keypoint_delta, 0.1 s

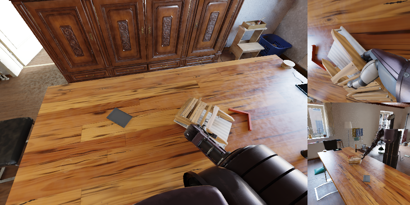R 282 671 340, 60 24 77, -1 96 -29, 64, tips 13 1 104, 18 78 106, 4 78 105, -10 78 102, -23 79 90. Base. Head -24 53. Camera 784, 0 80 60, 100 0 0

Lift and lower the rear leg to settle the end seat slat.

R501496501500505499500496502t500500500i500497500m500500500r500500500l500501500 B500500500
